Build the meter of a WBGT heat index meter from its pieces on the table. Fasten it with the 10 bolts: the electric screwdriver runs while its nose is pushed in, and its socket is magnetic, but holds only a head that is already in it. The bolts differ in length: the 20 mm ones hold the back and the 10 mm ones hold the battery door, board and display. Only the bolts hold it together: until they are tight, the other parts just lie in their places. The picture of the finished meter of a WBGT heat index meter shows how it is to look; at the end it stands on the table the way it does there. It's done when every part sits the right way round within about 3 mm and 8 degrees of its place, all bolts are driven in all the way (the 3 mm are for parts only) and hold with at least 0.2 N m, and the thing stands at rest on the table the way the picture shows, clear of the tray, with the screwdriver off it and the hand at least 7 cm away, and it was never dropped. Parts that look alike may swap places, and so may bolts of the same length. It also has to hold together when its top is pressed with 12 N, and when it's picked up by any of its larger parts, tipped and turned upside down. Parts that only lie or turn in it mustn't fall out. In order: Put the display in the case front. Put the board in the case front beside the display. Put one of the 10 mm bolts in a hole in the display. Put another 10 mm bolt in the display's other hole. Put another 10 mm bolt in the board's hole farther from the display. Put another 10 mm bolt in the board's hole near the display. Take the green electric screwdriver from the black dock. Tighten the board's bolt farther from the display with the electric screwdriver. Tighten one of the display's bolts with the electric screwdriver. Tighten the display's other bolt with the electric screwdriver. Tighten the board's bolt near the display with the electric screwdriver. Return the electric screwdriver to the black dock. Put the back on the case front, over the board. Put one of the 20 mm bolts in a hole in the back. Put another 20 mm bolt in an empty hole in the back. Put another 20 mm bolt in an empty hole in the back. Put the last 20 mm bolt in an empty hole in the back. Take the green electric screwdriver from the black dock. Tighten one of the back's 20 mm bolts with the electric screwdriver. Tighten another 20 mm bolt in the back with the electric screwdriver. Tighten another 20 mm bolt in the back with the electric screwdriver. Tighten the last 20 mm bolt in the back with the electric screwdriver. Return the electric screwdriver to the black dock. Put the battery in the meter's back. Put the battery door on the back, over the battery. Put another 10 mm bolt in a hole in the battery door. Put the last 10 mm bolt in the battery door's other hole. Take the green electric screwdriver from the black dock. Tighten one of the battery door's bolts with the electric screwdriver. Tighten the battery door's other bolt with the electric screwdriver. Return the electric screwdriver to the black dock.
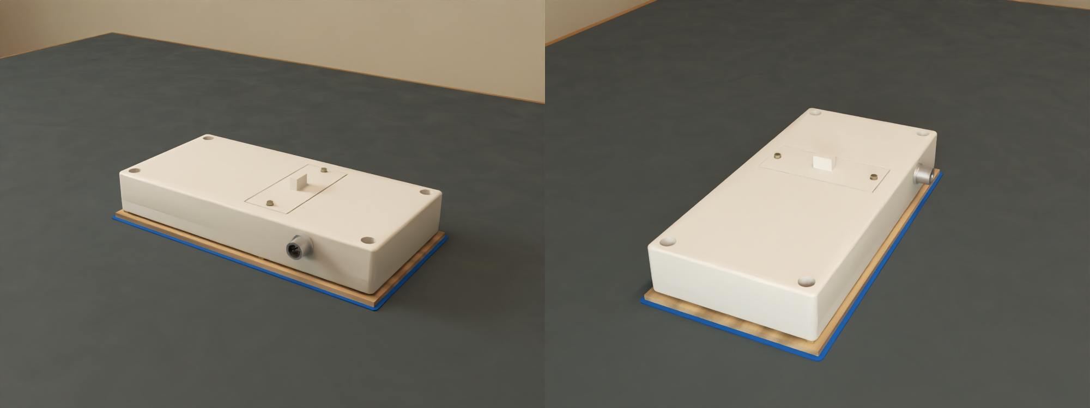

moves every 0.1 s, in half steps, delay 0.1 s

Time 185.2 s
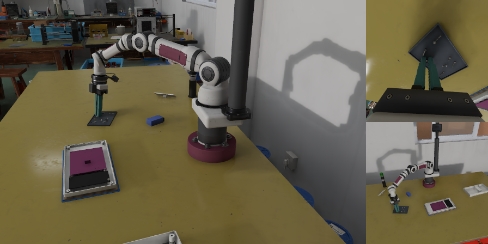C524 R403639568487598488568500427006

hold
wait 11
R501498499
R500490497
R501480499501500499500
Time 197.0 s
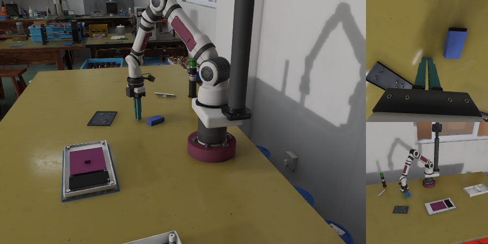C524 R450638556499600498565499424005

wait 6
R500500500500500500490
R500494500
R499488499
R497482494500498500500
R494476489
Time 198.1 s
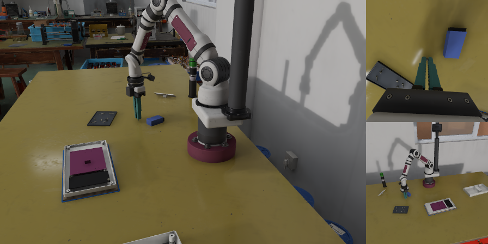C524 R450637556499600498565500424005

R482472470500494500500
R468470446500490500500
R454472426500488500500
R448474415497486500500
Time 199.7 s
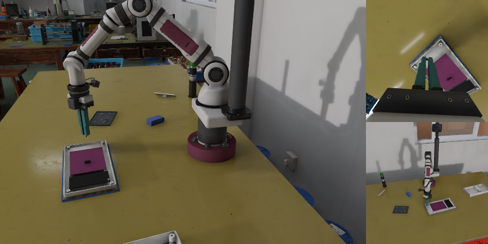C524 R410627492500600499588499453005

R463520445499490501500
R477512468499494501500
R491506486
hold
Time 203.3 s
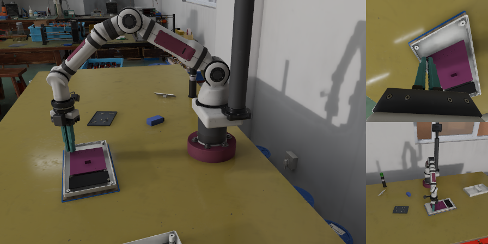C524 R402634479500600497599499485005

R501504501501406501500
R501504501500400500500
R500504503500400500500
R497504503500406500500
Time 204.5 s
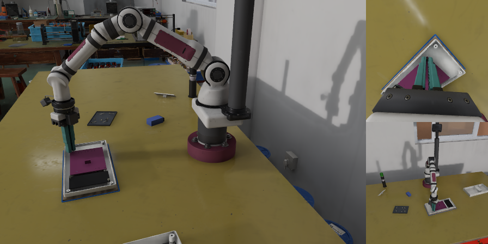C524 R402634476502600499556500583005

R497506503501600499500
R497506503500602500500
R497506503503604500500
R500506503503604500500
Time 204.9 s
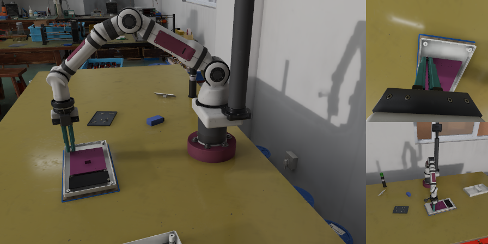C524 R402634478502600497595499530005

R501506501503602500500
R501504501501602501500
R501504501500604500500
R501504501499604499500
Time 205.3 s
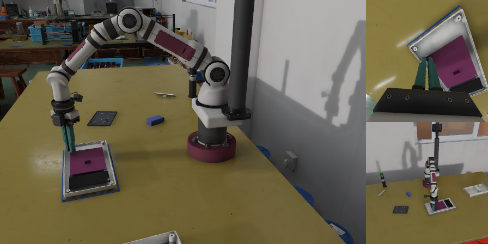C524 R402634479499600498591500459005

R501504501500604497500
R501504501501604499500
R501504501501604499500
R501504501500604497500
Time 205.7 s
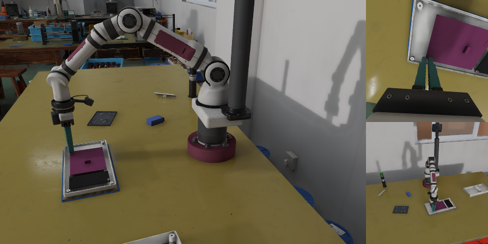C524 R403634480497600498539500408005

R501504501499604499500
R501504501500604500500
R501504501501604499500
R503504500501602499500
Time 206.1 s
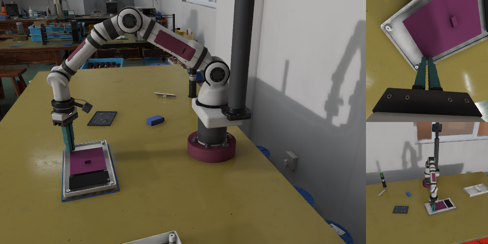C524 R405634480497600500467499406005

R501504499500604500500
R501504499500604500500
R501504499499604499500
R500504500499604499500
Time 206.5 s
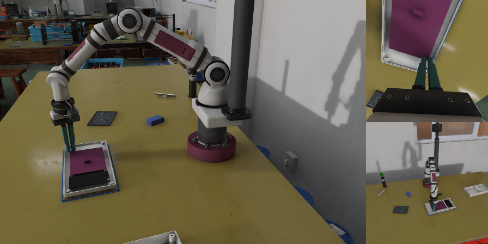C524 R406634479498600503412499452005

R499504499500604500500
R499504499500604500500
R499504499500604500500
R499506499499604501500
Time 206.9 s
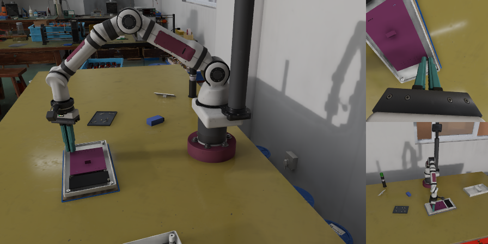C524 R406634477500600503403500523005

R499506499500604503500
R499504499501604501500
R497504500500600500500
R497504500499584501500
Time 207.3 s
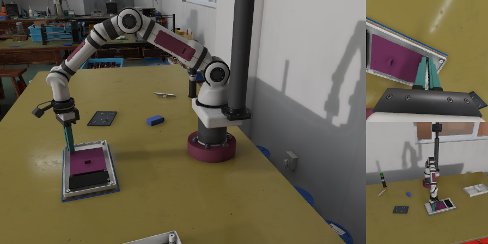C524 R405634476502600502436499577005

R497504500499562501500
R497504500501536501500
hold
hold
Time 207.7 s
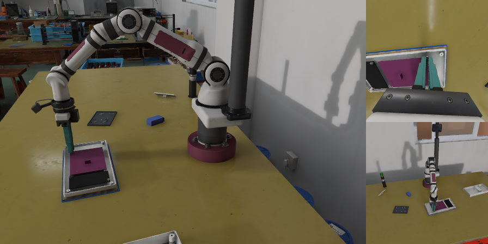C524 R404634476503600501486500599005

hold
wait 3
R497502500499500501514
R497502500499500501507
hold
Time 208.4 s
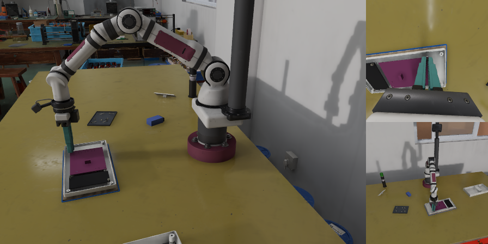C524 R404634476503600501487500599009

R500500500
R500496500
R500482500
R500466500
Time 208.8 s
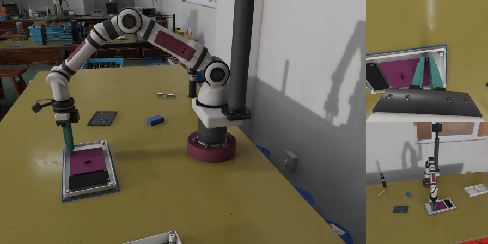C524 R404634476502600501487500599012

R500456500
R500456500
R500470500
R500488500501500499500
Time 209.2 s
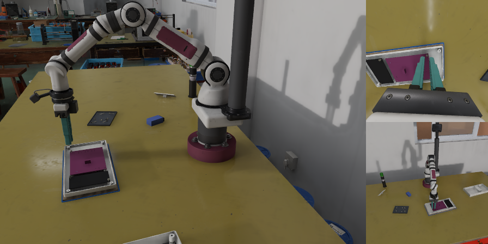C524 R404626476502600500487500599012

R500498500
hold
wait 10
R500500503500496500500
R502498507500490500500
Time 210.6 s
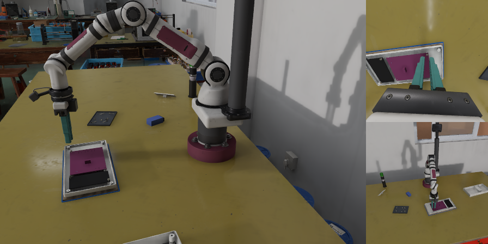C524 R404625476503600501487499599012

R505498518499474501500
R507498534497454500503
R509496549497436500500
R510494558499426501500
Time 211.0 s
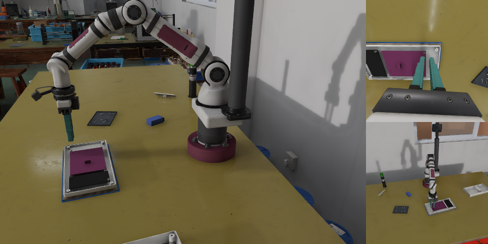C524 R405625480502600500469500595012

R510494560497422503497
R510496560497420503500
R511498559499420504500
R511498559499420504500
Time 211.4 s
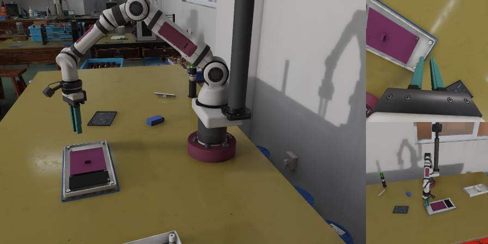C524 R408624492500600499424501565015

R513498557500422503500
R511500559502422504500
R510502558500422506500
R510502558500422506500
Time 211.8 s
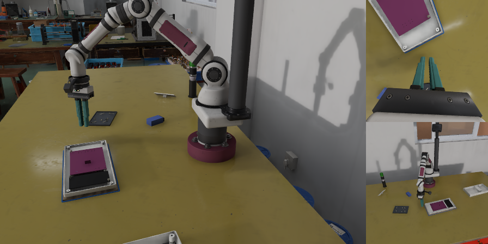C524 R411623505498600498401498514010

R510504558500422506500
R510504558502422507500
R510506558502420507500
R508508559502420507500
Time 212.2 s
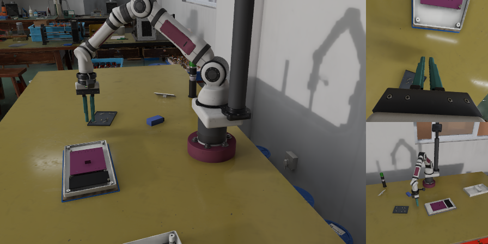C524 R413624519495600496409493459010

R508512559503422508500
R508512559505422510500
R508514559505422510500
R510516560506422508500
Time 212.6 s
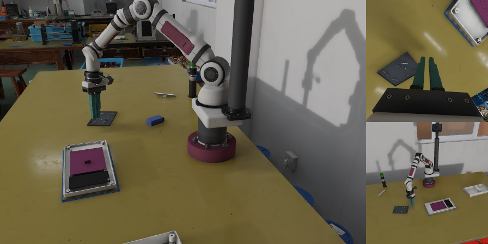C524 R414626532492599493446490416010

R511520559506422508500
R510522558505420510500
R507522558506420511500
R508520559508420510500
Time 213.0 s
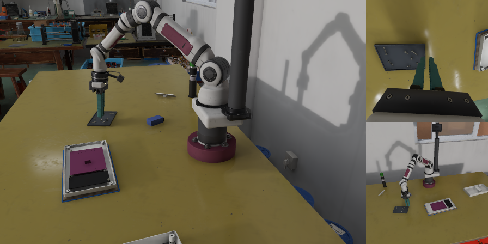C524 R415630545490599491500491400010

R510518558508426510500
R510518555508430510500
R508516542506446508500
R505510524506468505500
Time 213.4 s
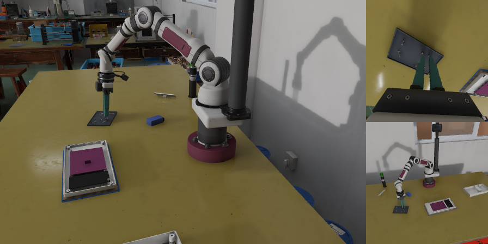C524 R416634556489599489552496415010

R502504513503486503500
R500502506501494501500
hold
hold
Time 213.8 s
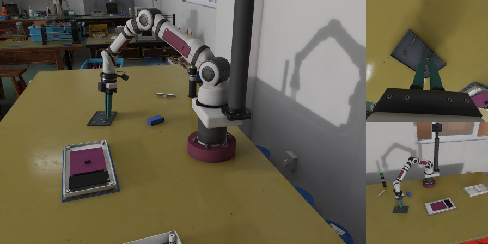C524 R416636560488599489565499424010

hold
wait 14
R501504499
R501510499500502500500
R501516499
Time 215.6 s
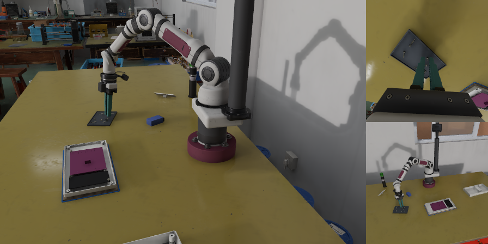C524 R416636560488599490565500424010

R501520499501502499500
R501516499501502499500
R500512500
hold
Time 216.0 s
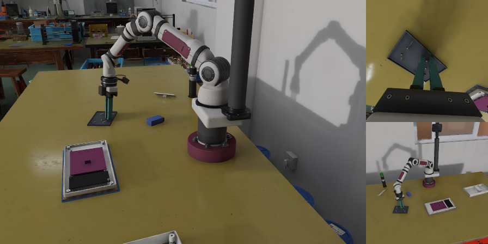C524 R416639560489599490563500423010

R500504500500500500490
hold
hold
hold
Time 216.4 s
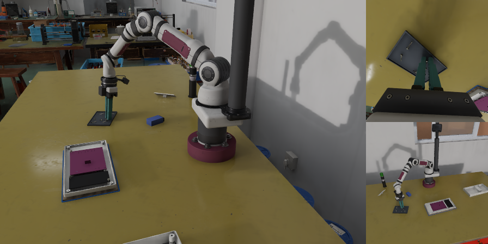C524 R416640560489599490563500423006

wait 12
R500502500
R499496499
R500488500
R503478500503500497500
R511474499507500490500
R525476496517498475500
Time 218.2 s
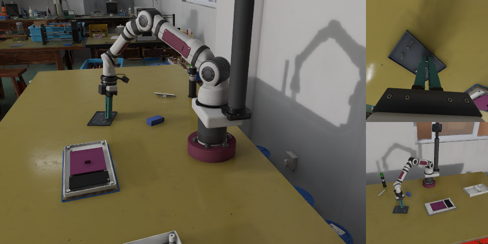C524 R417637560489599491563500423006

R542478495528498460500
R558480496539498449500
R568480494544498440500
R572486492548498435500
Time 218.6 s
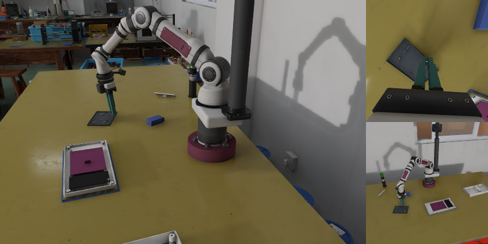C524 R425632559513599509564499423006

R572494492549500434500
R571504494552498434500
R568512494551498435500
R561518493547498440500
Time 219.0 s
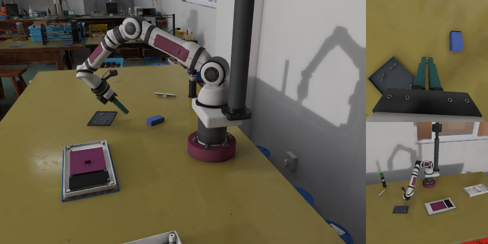C524 R441630559552575540564496423006

R552520490540500447500
R536514493528500463500
R520508496515500481500
R508504500
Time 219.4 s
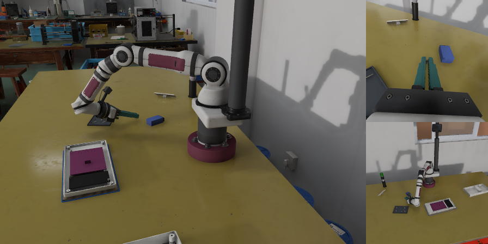C524 R451632558573539557563496422006

R503502500501500499500
hold
hold
hold
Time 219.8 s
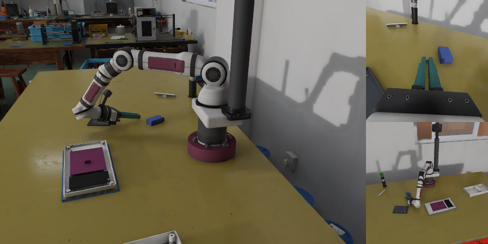C524 R453633558574536557563496422006

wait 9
R500502500
R500504500
R500508500
R499512499
R499512499
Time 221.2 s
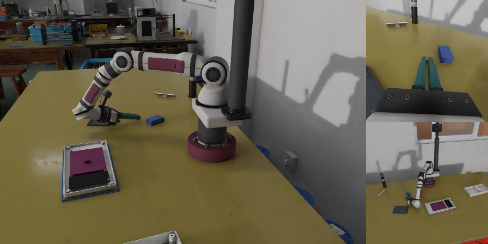C524 R453634558574535557563496422006

R500508500500498500500
hold
hold
hold
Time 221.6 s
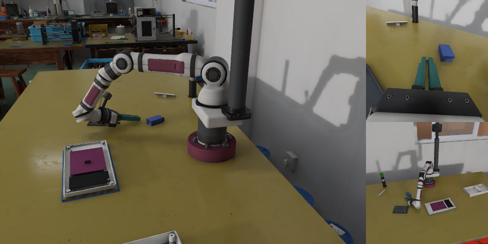C524 R452635558573535558563496423006

hold
hold
R500502500500500500516
hold
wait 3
